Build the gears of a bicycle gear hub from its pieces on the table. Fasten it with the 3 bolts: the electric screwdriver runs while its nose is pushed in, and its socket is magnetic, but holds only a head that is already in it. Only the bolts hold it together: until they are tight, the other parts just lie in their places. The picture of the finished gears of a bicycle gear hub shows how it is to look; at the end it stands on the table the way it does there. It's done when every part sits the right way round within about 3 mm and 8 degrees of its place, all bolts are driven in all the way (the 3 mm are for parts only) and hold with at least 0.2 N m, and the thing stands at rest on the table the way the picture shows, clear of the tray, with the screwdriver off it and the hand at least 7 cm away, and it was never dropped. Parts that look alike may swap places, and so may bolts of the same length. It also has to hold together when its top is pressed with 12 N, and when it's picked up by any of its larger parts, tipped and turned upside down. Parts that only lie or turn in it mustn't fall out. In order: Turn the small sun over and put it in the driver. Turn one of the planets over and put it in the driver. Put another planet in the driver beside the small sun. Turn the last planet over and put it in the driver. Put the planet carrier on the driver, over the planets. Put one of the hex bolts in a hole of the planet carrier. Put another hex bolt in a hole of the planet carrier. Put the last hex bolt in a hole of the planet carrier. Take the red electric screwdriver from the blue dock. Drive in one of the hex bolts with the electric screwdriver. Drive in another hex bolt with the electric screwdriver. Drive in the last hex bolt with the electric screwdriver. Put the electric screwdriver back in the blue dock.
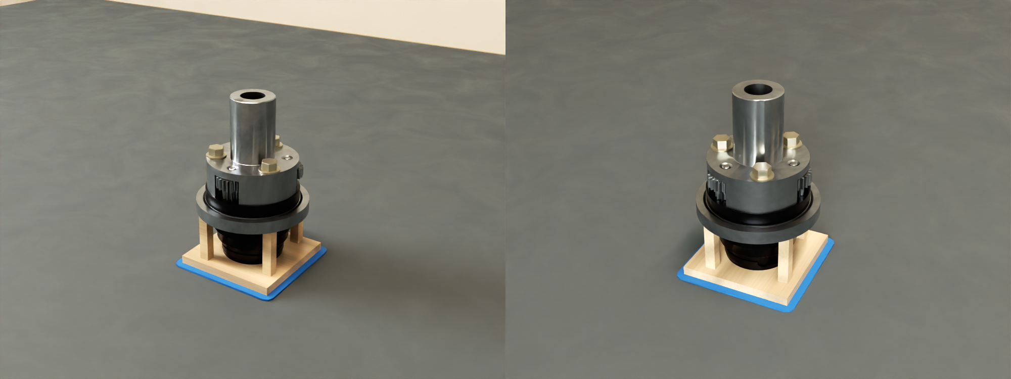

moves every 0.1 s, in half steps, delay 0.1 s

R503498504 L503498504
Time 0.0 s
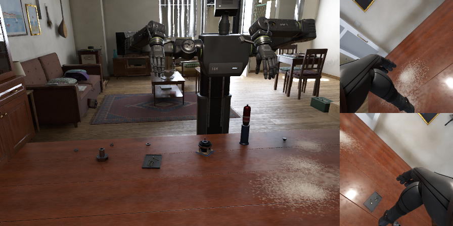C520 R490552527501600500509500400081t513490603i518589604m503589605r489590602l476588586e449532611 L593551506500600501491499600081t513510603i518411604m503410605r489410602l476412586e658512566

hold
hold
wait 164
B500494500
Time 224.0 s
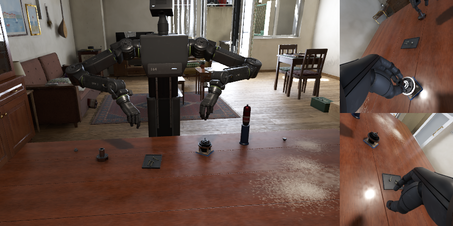C520 R457614527501600501577500436015t512520604i513559605m505537562r492534555l482533550e376563581 L541607535500600501564500577012t513474604i520450605m505449605r492465549l482466545e611561604

hold
hold
hold
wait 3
Lt501493498 B500508500
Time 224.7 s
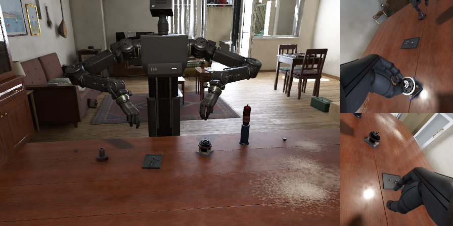C520 R456614527501600500577500436015t512520604i513559605m505537562r492534555l482533550e376562582 L541607535500600501564500577012t513474605i520450606m505449605r492465549l482466545e611561604

B500522500
B500537499
B500546499
B501549500
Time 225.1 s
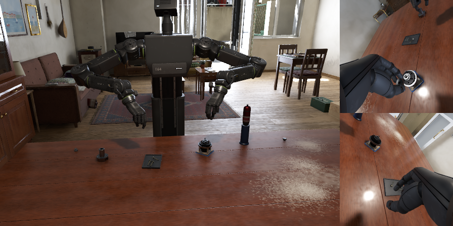C520 R467615528501600500577499436015t512520604i513559605m505537562r492534555l482533550e384563582 L551607535500600501564499577012t513473604i520450606m505449605r492465549l482466545e619560605

B501544500
B500533500
B500517500
hold
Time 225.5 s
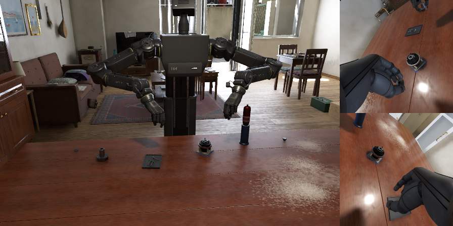C520 R486614529500600500577500436015t512520604i513559605m505537562r492534555l482533550e403562584 L570608537499600501564500577012t513473604i520450606m505449605r492465549l482466545e637561606

hold
hold
L504500501
hold
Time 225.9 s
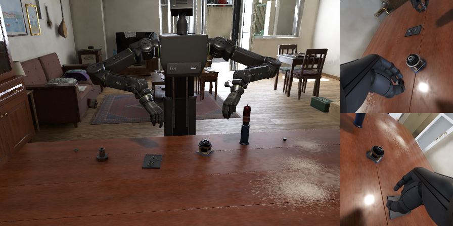C520 R484615529501600500577499436015t512520604i513559605m505537562r492534555l482533550e404562584 L568607537500600501564499577012t513473604i520450606m505449605r492465549l482466545e638561606

hold
hold
hold
Lt501493498
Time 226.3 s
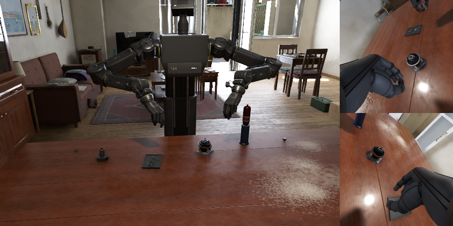C520 R484614529501600500577500436015t512520604i513559605m505537562r492534555l482533550e404562584 L569607537500600501564500577012t513473604i520450606m505449605r492465549l482466545e639561606

Lm500502500
hold
Lt501494498m500503499
hold
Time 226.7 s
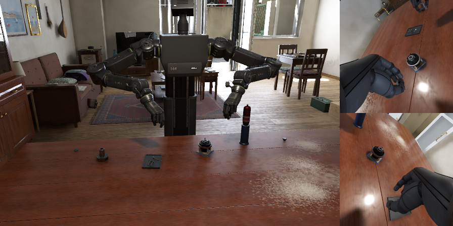C520 R484614529501600500577500436015t512520604i513559605m505537562r492534555l482533550e404562584 L569607537500600501564500577012t513473604i520450606m505448606r492465549l482466545e638561606

hold
hold
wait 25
R502500500500498500500
R507502495500494500500 L498500498505498503500
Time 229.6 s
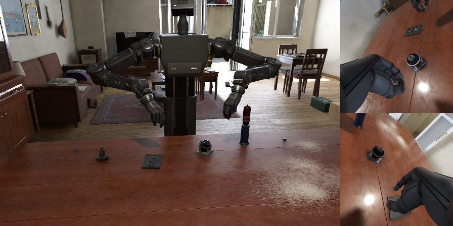C520 R484614529501600500577500436015t512520604i513559605m505537562r492534555l482533550e404562584 L569607537500600501564500577012t513473604i520450606m505449605r492465549l482466545e638561606

R516506487500488500500 L493500495509494505500
R529516477500480500500 L486502490518490509500
R541524467500470500500 L480506487524486512500
R555530456500462500500 L473510482531482515500
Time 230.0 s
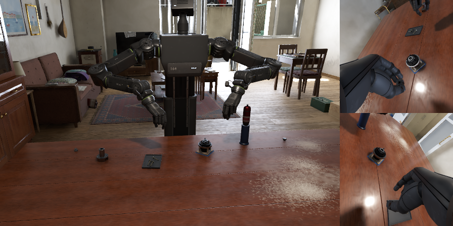C520 R487616527500600500581500442015t512520604i513559605m505537562r492534555l482533550e406564582 L568608536496600507561497579012t513473604i520450606m505449605r492465549l482466545e638562604

R564532447498456500500 L466512479535478514500
R568534446498454500500 L459516476537476514500
R568534446498452498500 L455518475536472510500
R568532448498452498500 L453520473536470506500
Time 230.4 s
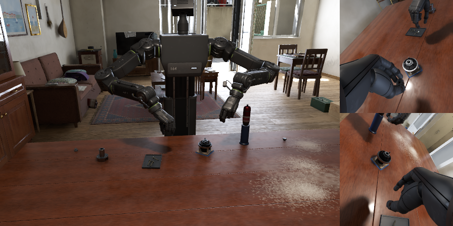C520 R497622518500600501593500463015t512520604i513559605m505537562r492534555l482533550e416569572 L562610533486596525552485584012t513473604i520450606m505449605r492465549l482466545e633565597

R568532448498452500500 L451522472533466501500
R568532448498452500500 L448522470530464495500
R568532446498452500500 L446520471525462490500e445504436
R568532446498452500500 L444520471518460485500e446490434
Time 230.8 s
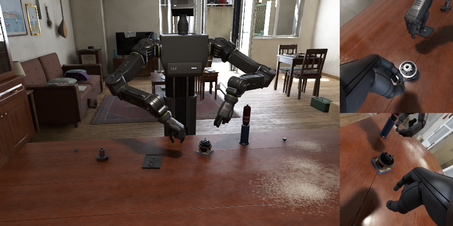C520 R508628509500600501599500490015t512520604i513559605m505537562r492534555l482533550e432572562 L554613528480589540536469588012t513473604i520450606m505449605r492465549l482466545e624569588

R566530448498452500500 L447520473511460480500e446480434
R561528451498456500500 L449520474504460475500e445476436
R551524457498462498500 L451518476499460472500e443474439
R539518469498472500500 L454516477493462471500e442472443
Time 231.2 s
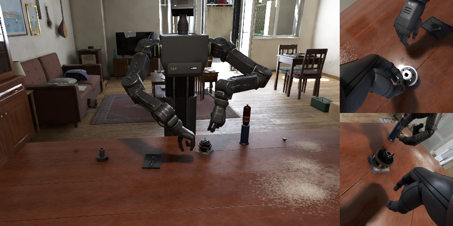C520 R518633500500600501599499516015t512520604i513559605m505537562r492534555l482533550e454572554 L545617524481589542512460591012t513473604i520450606m505449605r492465549l482466545e616567577

R526512483498482500500 L458514481487464472500e442472447
R513506494 L463514484485466472500e443472453
R504504501 L467516487483470474500e446476458
L476520490486476478500e452482468
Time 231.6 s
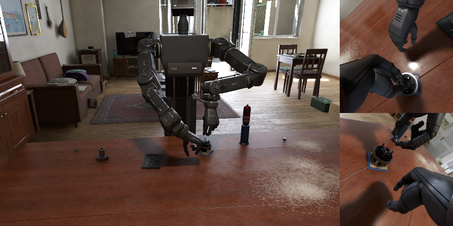C520 R523635496501600501597499526015t512520604i513559605m505537562r492534555l482533550e473568552 L539620520487593534487465593012t513473604i520450606m505449605r492465549l482466545e607563569

L483524493489482484500
R501498504 L491522495e473492484
L496518499
R501498506 L498510500498498498500e490484490
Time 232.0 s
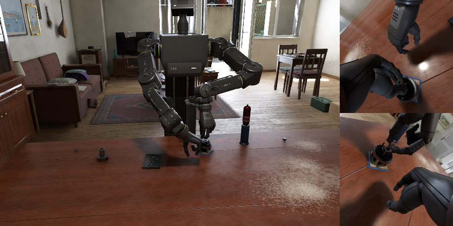C520 R523636496501600500597499526015t512520604i513559605m505537562r492534555l482533550e475568552 L536624518493596528475471592012t513473604i520450606m505449605r492465549l482466545e600561565

hold
R499498504 L498502502e494480491
hold
hold
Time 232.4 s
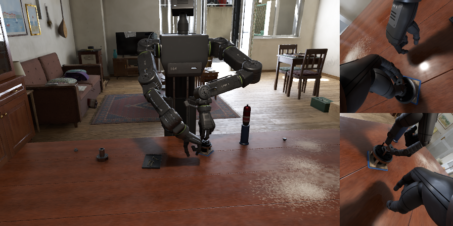C520 R523636496501600500597499526015t512520604i513559605m505537562r492534555l482533550e475568552 L536625518493596527474472592012t513473604i520450606m505449605r492465549l482466545e599559563

L500500502
hold
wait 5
Lt500494499i499505498
hold
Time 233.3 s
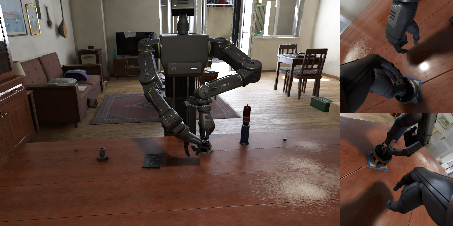C520 R523636496501600500597499526015t512520604i513559605m505537562r492534555l482533550e476567552 L536626518493596527474472592012t513473604i520450606m505449605r492465549l482466545e599557563

hold
Li499503499
Lt501493498
hold
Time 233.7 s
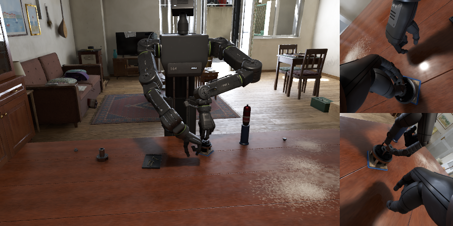C520 R523636496501600500597499526015t512520604i513559605m505537562r492534555l482533550e476567552 L536626518493596527474472592012t513474605i520451605m505449605r492465549l482466545e599557563

hold
hold
hold
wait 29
L498500502e495490495
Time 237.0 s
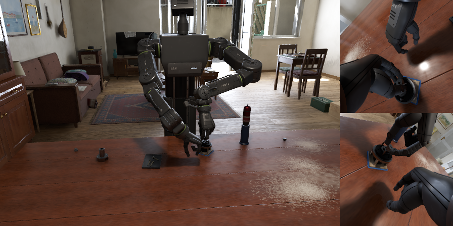C520 R523636496501600500597499526015t512520604i513559605m505537562r492534555l482533550e476567552 L536626518493596527474472592012t513474604i520450605m505449605r492465549l482466545e599557563

L498502502498500498500
L498504502e490482491
Re508498501
L498504502e492482491
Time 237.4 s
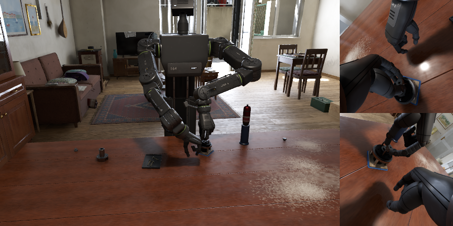C520 R523636496501600500597499526015t512520604i513559605m505537562r492534555l482533550e476567552 L536626518494596526474473593012t513474604i520450605m505449605r492465549l482466545e598555562

L500504502
Le492482491
L500502502
L499500504
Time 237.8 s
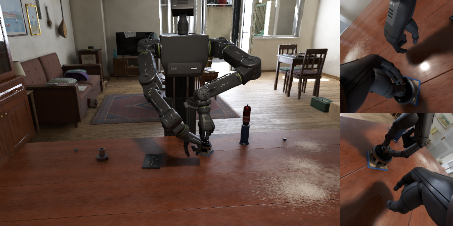C520 R523636496500600500597500526015t512520604i513559605m505537562r492534555l482533550e475568552 L536627518494596526474473593012t513474604i520450605m505449605r492465549l482466545e598554561

L499500506498500498500
hold
L499498506
Le495490497
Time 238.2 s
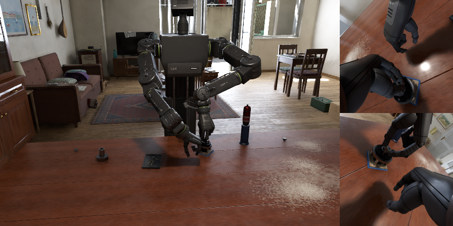C520 R523636496501600500597499526015t512520604i513559605m505537562r492534555l482533550e475568552 L536627519494597525474474593012t513474604i520450605m505449605r492465549l482466545e597552561

L499498506494500499500e493482493
L499498506485500496500e492478491
Re508496499 L497498507481500495500t500497499i500503499m500502499
L497498507
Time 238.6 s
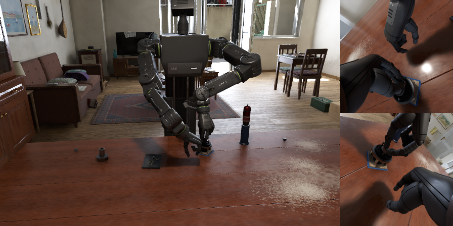C520 R523636496500600500597499526015t512520604i513559605m505537562r492534555l482533550e475568552 L536627519495598521474479594004t514468603i520451605m505451605r492465549l482466545e597550560

Re506498501 L500498502502500502500
hold
hold
Lm500502500
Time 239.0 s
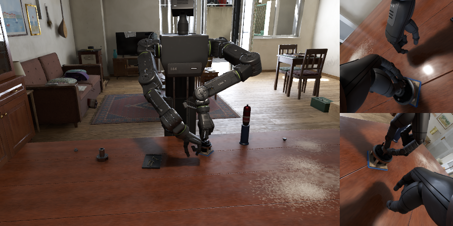C520 R523636496501600500597499526015t512520604i513559605m505537562r492534555l482533550e475568552 L536627519495598520474479594003t514467602i520452605m505451604r492465549l482466545e597549560

hold
hold
Li499503500
hold
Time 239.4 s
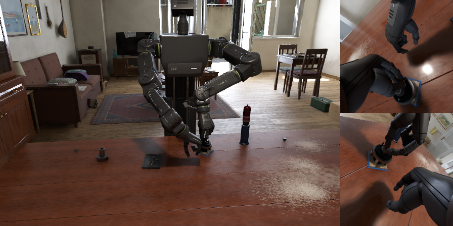C520 R523636496501600500597499526015t512520604i513559605m505537562r492534555l482533550e475568552 L536627519495598520474479594002t514467602i520452605m505451605r492465549l482466545e597549560

hold
Lt499499500m500502499
L499500504
Lt500499500
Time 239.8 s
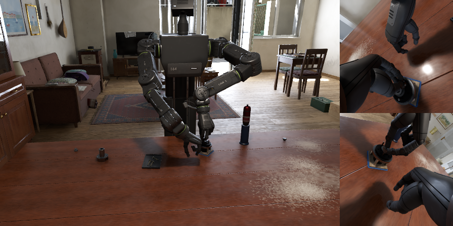C520 R523636496501600500597499526015t512520604i513559605m505537562r492534555l482533550e475568552 L536627519495598520474479594002t513467602i520453605m505452605r492465549l482466545e597549560

hold
hold
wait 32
L499496504
L499492504502500500500
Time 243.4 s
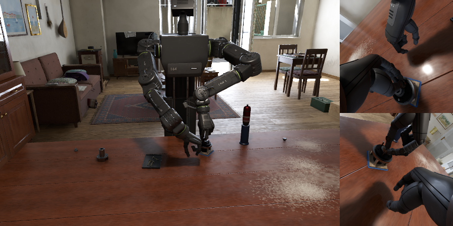C520 R523636496501600500597499526015t512520604i513559605m505537562r492534555l482533550e475568552 L536627519495598520474479594001t513466602i520453605m505452605r492465549l482466545e597549560

L500488502506500501500
L500488498508500501500i499503499m500503499
L500502502498500500500
L498504502
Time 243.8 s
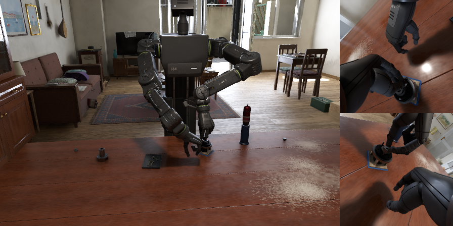C520 R523636496501600500597499526015t512520604i513559605m505537562r492534555l482533550e475568552 L536626519495597523474476593000t513466602i519455605m505454604r492465549l482466545e597548559

Lt500499500
hold
hold
hold
hold
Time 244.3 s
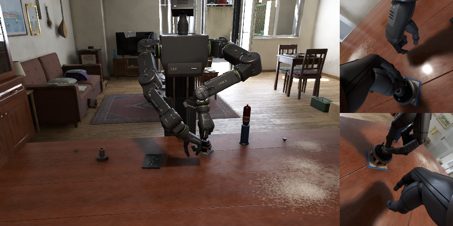C520 R523636496501600500597499526015t512520604i513559605m505537562r492534555l482533550e475568552 L536627519495598521474479594000t513465603i519455605m505455604r492465549l482466545e597549560

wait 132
Lt500498500i500501500m500501500
L500498502t500494498i500503499m500503499l500499499
L500496502498500498500r499499499
L501494504496500499500t499505502i501497501m500497502r500501506l500500503
L501492506489500498500t499509502i501493501m500493502r500501504l500502505
L503492508483500497500t500512502i501490501m500489502
L506494511479500493500t500509501i500492500m500492500r500500502e500488498
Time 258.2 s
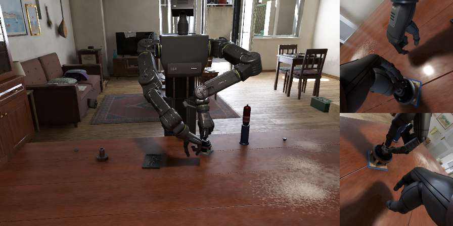C520 R523636496501600500597499526015t512520604i513559605m505537562r492534555l482533550e475568552 L536626519496598517473482595006t512469604i520451605m506451605r492466552l482467548e597549560

L508496513477500494500l500500501e497482496
L508498511477500494500l501500501
L508498509481500495500r500501502e495490497
L505498505485500496500r500500501
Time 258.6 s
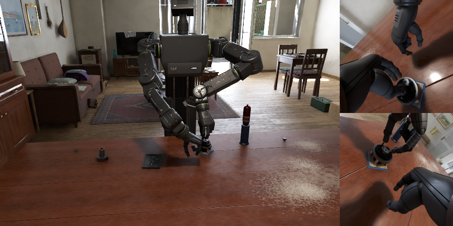C520 R523636496501600500597499526015t512520604i513559605m505537562r492534555l482533550e476568552 L537625520499600505473495596019t513476605i520445605m506445605r492466554l482467549e597547559

Lr500500501
hold
hold
hold
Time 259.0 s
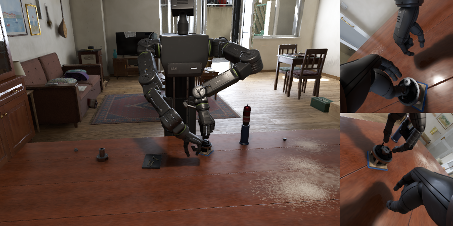C520 R523636496501600500597499526015t512520604i513559605m505537562r492534555l482533550e475568552 L538625520500600500473500596019t512476605i520445605m506445605r492466555l483467550e597546559

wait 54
L500490502
L501478504
L508470501500506500500
L522468496500516500500
L535480490500524498500
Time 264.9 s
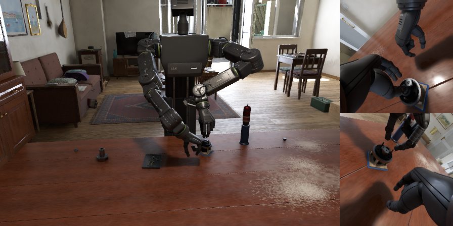C520 R523636496501600500597499526015t512520604i513559605m505537562r492534555l482533550e475568552 L538623520500600500474500596019t512476605i520445605m506445605r492466555l483467550e598544559

L543498489500528500500
L537520492500524500500e533496515
Re504500499 L526538496500516500500
L512544500
